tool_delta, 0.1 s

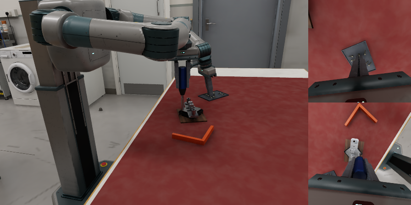R 110 331 1003, 0 100 0, -100 0 -3, 34. L 295 471 1238, 20 98 5, -26 0 97, 3. Base. Camera 488, -2 38 93, 100 6 0

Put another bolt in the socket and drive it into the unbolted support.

R499500505500500500490 L500499492501501498497 B500500500
